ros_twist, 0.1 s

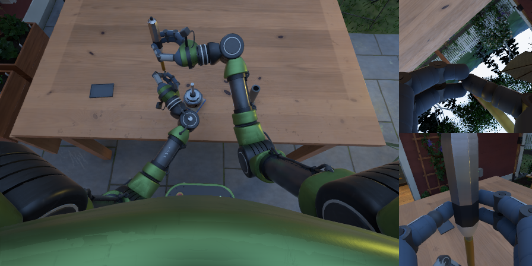R 586 152 349, 48 87 -10, 88 -48 2, 22, tips 0 -20 144, 12 20 146, -12 20 145. L 587 159 185, 94 25 -24, 0 70 72, 0, tips 0 6 129, 12 -5 131, -12 -5 131. Base. Camera 90 2 825, 36 1 -93, 3 -100 0

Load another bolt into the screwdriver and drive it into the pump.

right_twist: {linear: {x: 0.000, y: 0.000, z: 0.000}, angular: {x: 0.00, y: 0.00, z: 0.00}}
right_gripper: {position: 0.007}
right_thumb: {thumb_x: 0.000, thumb_y: 0.000, thumb_z: 0.000}
right_index: {index_x: 0.000, index_y: 0.000, index_z: 0.000}
right_middle: {middle_x: 0.000, middle_y: 0.000, middle_z: 0.000}
left_twist: {linear: {x: 0.001, y: -0.007, z: -0.009}, angular: {x: 0.00, y: 0.00, z: 0.00}}
left_gripper: {position: 0.000}
left_thumb: {thumb_x: 0.000, thumb_y: -0.022, thumb_z: -0.013}
left_index: {index_x: 0.000, index_y: 0.016, index_z: -0.009}
left_middle: {middle_x: 0.000, middle_y: 0.019, middle_z: -0.007}
cmd_vel: {linear: {x: 0.000, y: 0.000}, angular: {z: 0.00}}
